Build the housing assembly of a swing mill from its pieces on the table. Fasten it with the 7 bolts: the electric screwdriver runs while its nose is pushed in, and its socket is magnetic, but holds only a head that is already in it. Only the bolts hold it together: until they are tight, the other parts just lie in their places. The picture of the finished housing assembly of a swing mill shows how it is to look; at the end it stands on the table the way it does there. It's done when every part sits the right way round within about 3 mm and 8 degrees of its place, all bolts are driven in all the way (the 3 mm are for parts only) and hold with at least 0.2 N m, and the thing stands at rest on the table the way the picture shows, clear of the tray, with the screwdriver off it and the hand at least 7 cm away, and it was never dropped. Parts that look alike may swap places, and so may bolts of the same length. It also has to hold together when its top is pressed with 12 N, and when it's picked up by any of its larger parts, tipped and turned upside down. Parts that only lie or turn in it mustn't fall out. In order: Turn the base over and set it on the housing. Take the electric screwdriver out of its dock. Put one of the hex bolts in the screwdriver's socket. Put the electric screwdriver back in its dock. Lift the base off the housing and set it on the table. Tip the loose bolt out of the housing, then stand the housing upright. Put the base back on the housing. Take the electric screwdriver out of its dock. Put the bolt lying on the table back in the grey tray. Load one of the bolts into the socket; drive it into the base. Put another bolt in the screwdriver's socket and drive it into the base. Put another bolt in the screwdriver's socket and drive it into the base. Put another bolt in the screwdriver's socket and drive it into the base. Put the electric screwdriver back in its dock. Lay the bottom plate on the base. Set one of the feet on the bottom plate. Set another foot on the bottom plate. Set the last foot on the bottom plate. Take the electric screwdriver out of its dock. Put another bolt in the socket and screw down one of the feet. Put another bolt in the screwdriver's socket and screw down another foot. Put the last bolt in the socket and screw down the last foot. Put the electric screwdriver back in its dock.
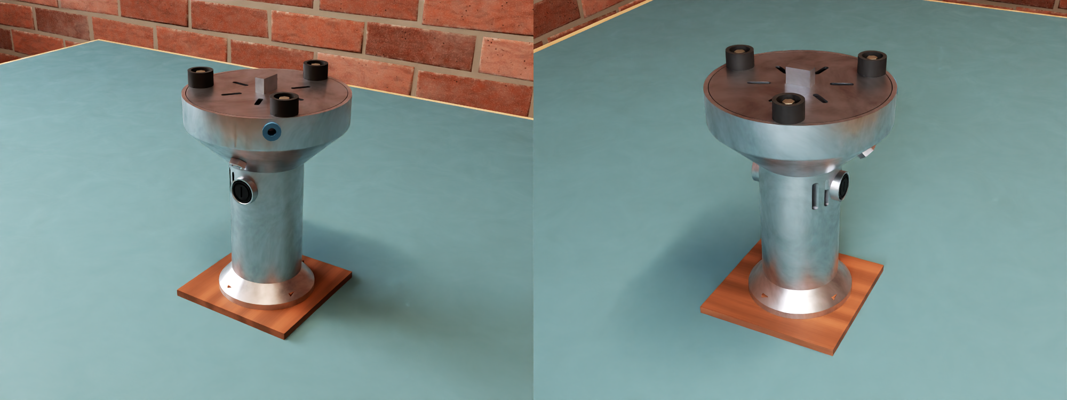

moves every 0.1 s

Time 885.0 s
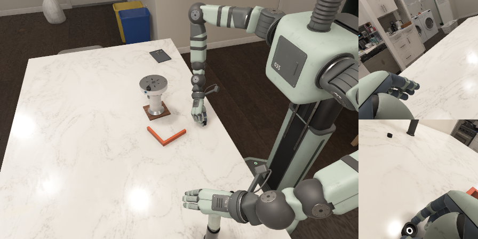C545 R528713458537591480452500412010t513524604i513555606m505536562r492534555e521607516 L516649326487589544598517493081t513509604i518414605m504412605r490412602e608578316

Rt500504500i501493500
Rt500503499i500495499
Rt501506498i501493497m500500498r500500498
Ri501494497m500500497
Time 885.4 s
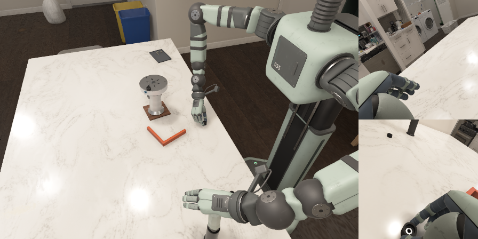C545 R528713458537591480452500412008t513524605i513552606m505537562r492534555e521607517 L516649326487589544598517493081t513509604i518414605m504412605r490412602e608578316

Rt500510498i501492498r500500497
Rt500509499m500500497
Rm500500497r500500498
Rt501508498r500500498
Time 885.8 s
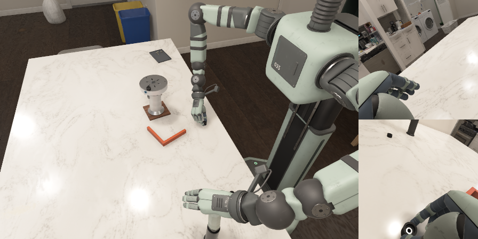C545 R528713458537591480452500412007t512525605i513553606m505537558r492534552e521607517 L516649326487589544598517493081t513509604i518414605m504412605r490412602e608578316

Rm500500498r500500498
Rm500500498r500501498
hold
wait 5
R501498500
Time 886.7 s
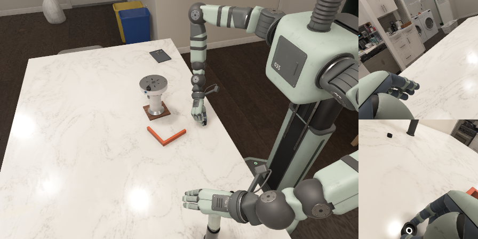C545 R528713458537591480452500412007t513525605i513553606m505537556r492535550e521607517 L516649326487589544598517493081t513509604i518414605m504412605r490412602e608578316

R501494501
R501491501
hold
R501498501
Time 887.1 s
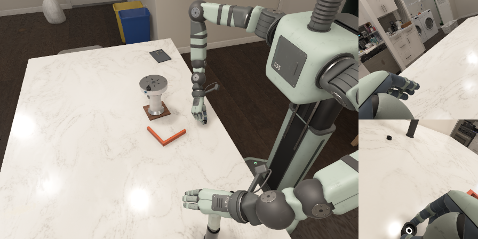C545 R529710458537591480452500412007t513525605i513553606m505537556r492535550e521605517 L516649326487589544598517493081t513509604i518414605m504412605r490412602e608578316

hold
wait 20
R501499500
R500492500
R499484500
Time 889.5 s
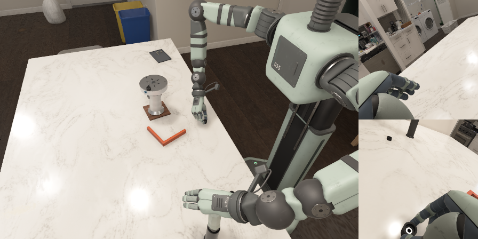C545 R528709458537591480452500412007t513525605i513553606m505537556r492535550e522603517 L516649326487589544598517493081t513509604i518414605m504412605r490412602e608578316

R496475504500501500500
R493468507500503500500e511472515
R489462509499504500500
R487459511499504500500
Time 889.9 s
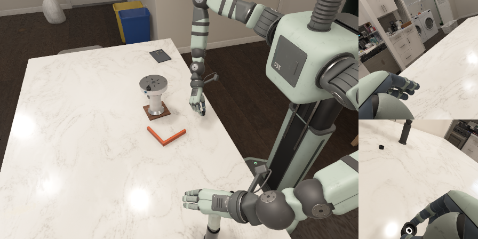C545 R525696460536591478449499414007t513525605i513553606m505537556r492535550e526591524 L516649326487589544598517493081t513509604i518414605m504412605r490412602e608578316

R485457511500505500500
R483458510500506499500
R481460511500507499500
R478460514500507500500
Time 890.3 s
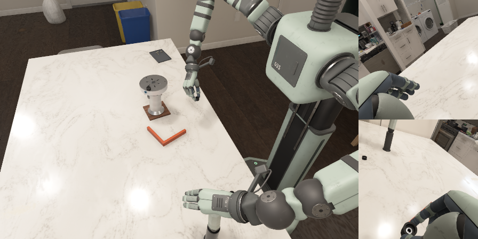C545 R517677464534590474441500419007t513525605i513553606m505537556r492535550e536576529 L516649326487589544598517493081t513509604i518414605m504412605r490412602e608578316

R474461516500508500500
R471465518500509500500
R467471520499510500500
R464477522499512500500
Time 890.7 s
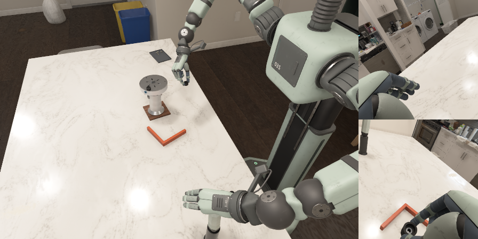C545 R504662472530590469430499428007t513525605i513553606m505537556r492535550e545567532 L516649326487589544598517493081t513509604i518414605m504412605r490412602e608578316

R463486523500512500500
R462493523500512500500
R466500521499511500500
R471504519499510501500
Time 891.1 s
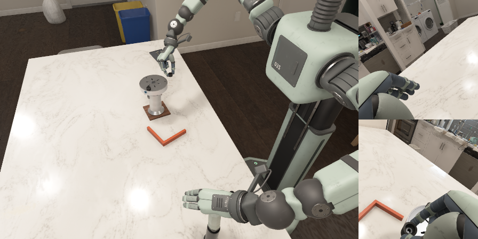C545 R487658481525590464418499442007t513525605i513553606m505537556r492535550e544569534 L516649326487589544598517493081t513509604i518414605m504412605r490412602e608578316

R482511513500507501500
R492517506
R499517501
R501513500
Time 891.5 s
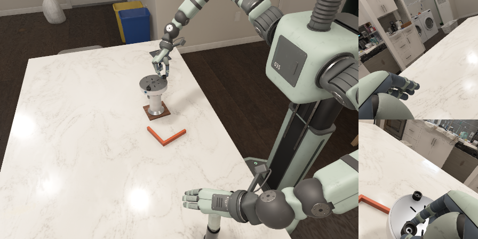C545 R481665485522590462415499447007t513525605i513553606m505537556r492535550e541575534 L516649326487589544598517493081t513509604i518414605m504412605r490412602e608578316

R502506500
R502501500
hold
R501499500500501500500
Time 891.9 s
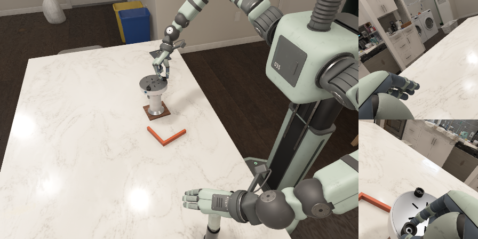C545 R481667485522590462415498447007t513525605i513553606m505537556r492535550e540576534 L516649326487589544598517493081t513509604i518414605m504412605r490412602e608578316

hold
hold
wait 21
R502500500
R502501500
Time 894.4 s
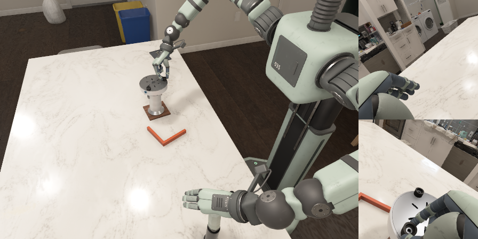C545 R481667485522590462415498448007t513525605i513553606m505537556r492535550e540576534 L516649326487589544598517493081t513509604i518414605m504412605r490412602e608578316

R502502500
R502503500
R502502500499500500500
hold
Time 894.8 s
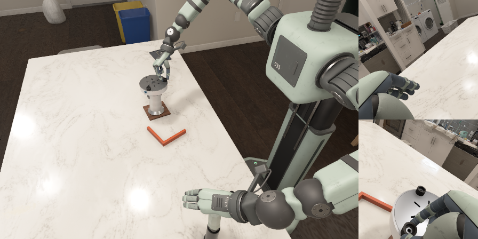C545 R482668484522590462415498448007t513525605i513553606m505537556r492535550e540577534 L516649326487589544598517493081t513509604i518414605m504412605r490412602e608578316

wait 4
R501500500
hold
R501500501
R501500501
hold
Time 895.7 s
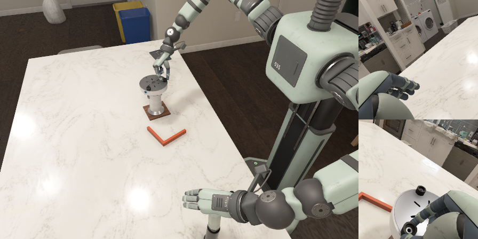C545 R482668484521590461415498448007t513525605i513553606m505537556r492535550e540577534 L516649326487589544598517493081t513509604i518414605m504412605r490412602e608578316

R502501500
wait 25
Rt500504499i501495499
Rt500501500i500499500
Rt500499500i500501500
hold
Rt500499500i500501500
Rt500499500i500502500
Rt500495500i499506500
Rt500492499i499511499m500500502r500499503
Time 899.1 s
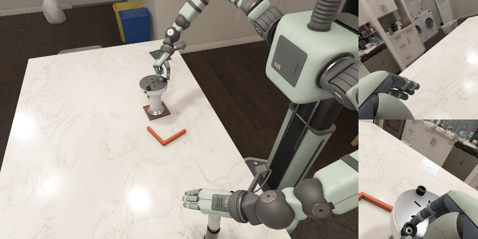C545 R482668484522590461415498448011t513522605i513554606m505537556r492535550e540577534 L516649326487589544598517493081t513509604i518414605m504412605r490412602e608578316

Ri499512499r500499504
Rt500497500i500510499r500499504
Rm500500505r500500503
hold
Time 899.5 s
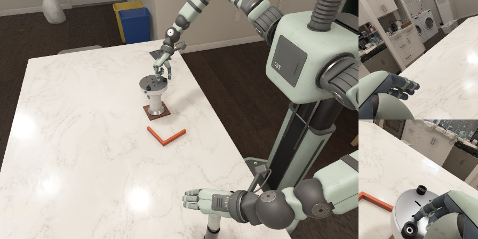C545 R482669484522590461415498448023t513516605i513566605m505537558r492534554e540577534 L516649326487589544598517493081t513509604i518414605m504412605r490412602e608578316

Rt500501500i500500501
Rr500500501
Ri500498501m500500501
Ri500497500
hold
Ri500496500
R501500501i500497500
Ri500497500
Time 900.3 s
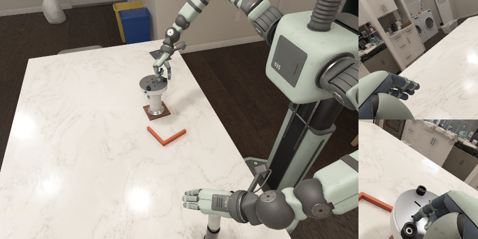C545 R482668484522590461415498448020t513517605i513563606m505536562r492534555e540577534 L516649326487589544598517493081t513509604i518414605m504412605r490412602e608578316

Ri500497499
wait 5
Ri499500501
hold
hold
hold
Ri500501500
hold
hold
Ri500502500
R501500500
hold
Ri499502500
hold
hold
Ri499502500
hold
hold
Ri500502500
hold
hold
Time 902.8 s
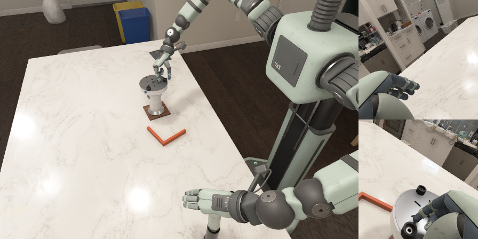C545 R482668484522590461415498448020t513517605i513562606m505536562r492534555e540577534 L516649326487589544598517493081t513509604i518414605m504412605r490412602e608578316

hold
hold
Ri500502501
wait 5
Ri499501500
R501499500t500499500i499502500
R501492500
R502484499
R509481493500499501500t500497500i500501500
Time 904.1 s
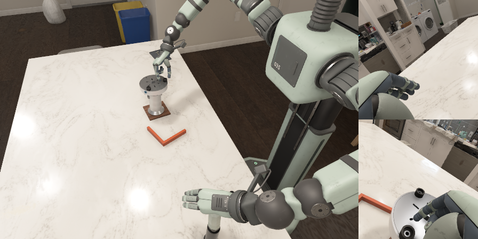C545 R482665484522590461415498448021t513516605i512564606m505536562r492534555e541575534 L515649326487589544598517493081t513509604i518414605m504412605r490412602e608578316

R518483486500498501500
R528494479500496500500t500498500
R534506474501495500500
R534510470501496500500
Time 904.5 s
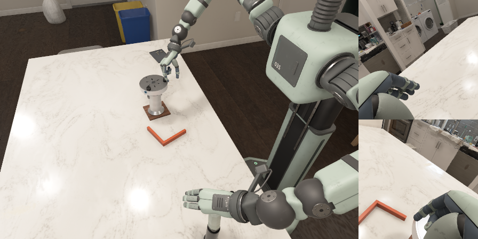C545 R493663475523590463417498444024t512514605i512565606m505536562r492534555e544570533 L516649326487589544598517493081t513509604i518414605m504412605r490412602e608578316

R534511467500496500500
R534511464500495500500
R533512463500495500500
R531513463500495500500
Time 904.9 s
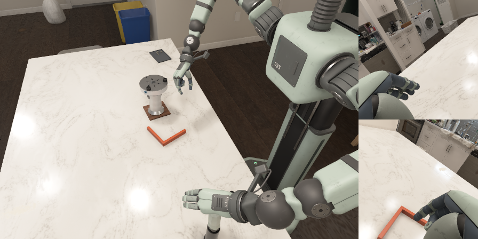C545 R508668460525590465421498438024t512514605i512565606m505536562r492534555e539570528 L516649326487589544598517493081t513509604i518414605m504412605r490412602e608578316

R529513464500495500500
R529512464500495500500
R529510463500495500500
R528510462500494500500
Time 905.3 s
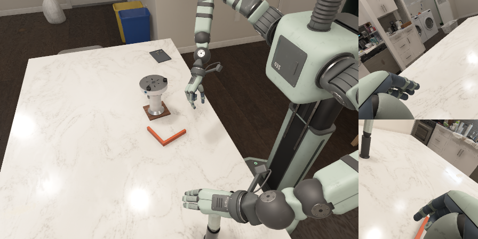C545 R521674443528590468426499432024t512514605i512565606m505536562r492534555e529574517 L516649326487589544598517493081t513509604i518414605m504412605r490412602e608578316

R527511462500494500500
R524513463500495500500
R522513462499495500500
R521513461499495500500
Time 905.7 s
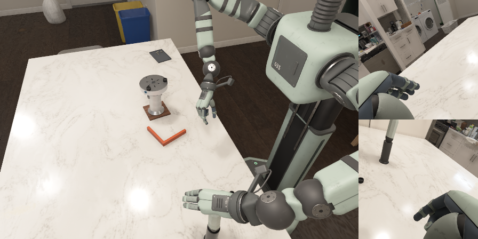C545 R530679428531591471432499427024t512514605i512565606m505536562r492534555e520581499 L516649325487589544598517493081t513509604i518414605m504412605r490412602e608578316

R520513460500495500500
R519513459500495500500
R519513458500495500500
R517514457500495500500
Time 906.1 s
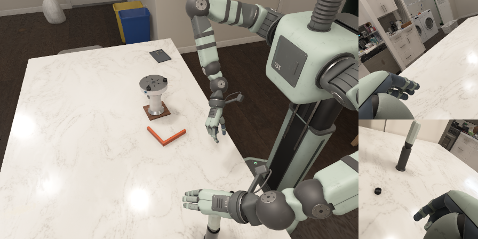C545 R540686407534590473439499421024t512514605i512565606m505536562r492534555e517587476 L516649325487589544598517493081t513509604i518414605m504412605r490412602e608578316

R514516456500495500500
R514518455500495500500
R513518456500495501500
R510517458500495501500
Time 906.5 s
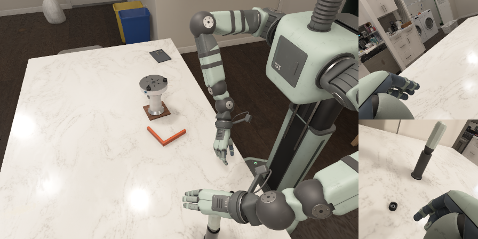C545 R547694387536590477445500416024t512514605i512565606m505536562r492534555e521595457 L516649325487589544598517493081t513509604i518414605m504412605r490412602e608578316

R506516460500495500500
R504512463500496500500
R504510467500496500500e509522482
R503513478e504527493
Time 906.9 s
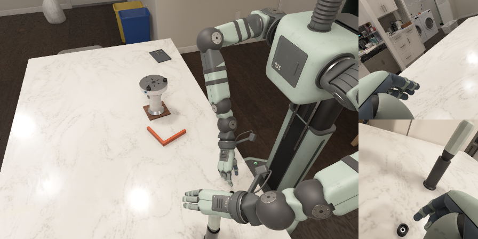C545 R549700370537590480451500413024t512514605i512565606m505536562r492534555e526604446 L516649325487589544598517493081t513509604i518414605m504412605r490412602e608578316

R500517490500499501500
R500515497
R500511500
hold
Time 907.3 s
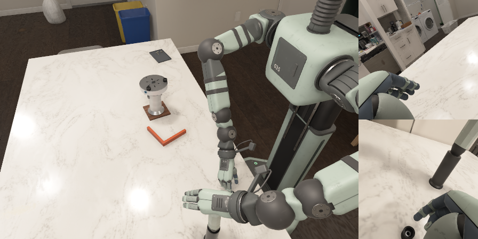C545 R549707367537591480452500412024t512514605i512565606m505536562r492534555e528612444 L516649325487589544598517493081t513509604i518414605m504412605r490412602e608579317

R500501502
hold
hold
R501499501
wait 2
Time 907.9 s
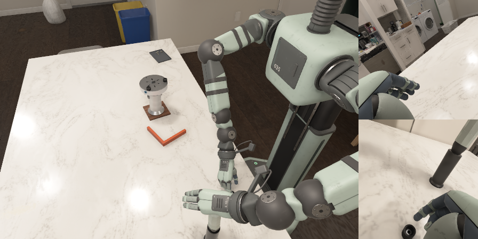C545 R549707367537591480452500412024t512514605i512565606m505536562r492534555e528612444 L516649325487589544598517493081t513509604i518414605m504412605r490412602e608579317

hold
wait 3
R499501499t500501500i500499500
R497504497e500510501
R497507496i500497500
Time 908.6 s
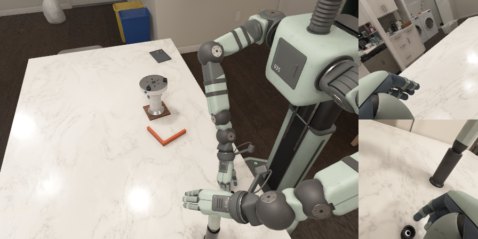C545 R548709365537591480452500412023t513515605i512564606m505536562r492534555e528614444 L516649325487589544598517493081t513509604i518414605m504412605r490412602e608579317

R497509498499500499500t500506499i501493499m500500499r500500499
R499510500t500506499i501492498m500500497r500500497
R500508500t501507499i501493499
R501505501t500504500m500500497
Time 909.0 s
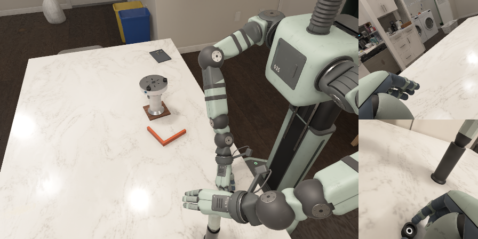C545 R547713365538590479452500412013t513521604i513556604m505536560r492534553e528618444 L516649325487589544598517493081t513509604i518414605m504412605r490412602e608579317

Rt500503500i500498500m500500497r500500498
Rt499497501i499504501m500500502r500500503
Rt500497501m500500502
Rm500500502
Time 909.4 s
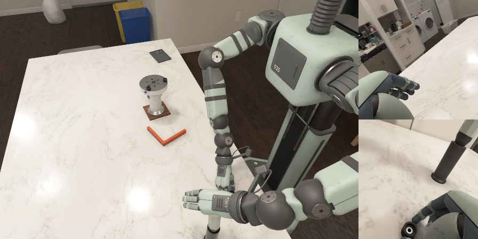C545 R547713365538590479452500412015t513520604i513559606m505536560r492534555e528619444 L516649325487589544598517493081t513509604i518414605m504412605r490412602e608579317

Rt500497500m500500502
hold
R500498500
hold
hold
R501499501t500501500
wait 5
Rt500502500i500496500
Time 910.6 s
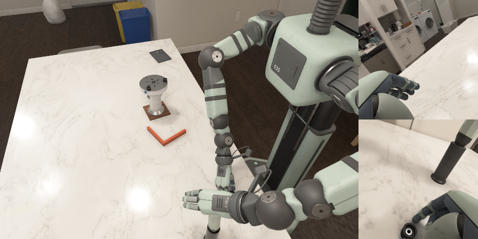C545 R547713364538590479452500412017t513519604i512560606m505536562r492534556e529618444 L516649325487589544598517493081t513509604i518414605m504412605r490412602e608579317

Rt500504500i500494500
Rt500504500i500494500
Rt500504500i501493500
Rt500504500i501493500
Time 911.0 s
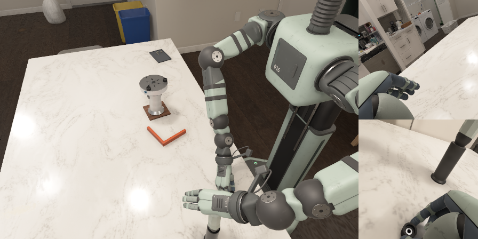C545 R547713364538590479452500412009t513523604i513553606m505536562r492534556e529618444 L516649325487589544598517493081t513509604i518414605m504412605r490412602e608579317

Ri501495500
Rt500503499i500495498r500500499
Rt500505498i501494497m500500498r500500497
Rm500500497
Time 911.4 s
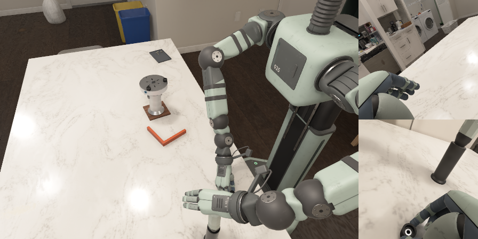C545 R547713364538590480452500412009t513523604i513551605m505536561r492534554e529618444 L516649325487589544598517493081t513509604i518414605m504412605r490412602e608579317

Rt500509498i501493498
Ri501493499m500500497r500500498
Rt501508499m500500497r500500498
Rr500500498
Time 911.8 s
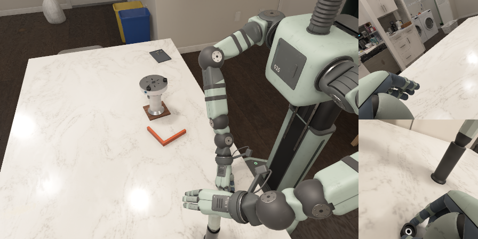C545 R547713364538590479452500412008t512524604i513552606m506537558r492534552e529618444 L516649325487589544598517493081t513509604i518414605m504412605r490412602e608579317

Ri501492498m500500498r500501498
hold
hold
hold
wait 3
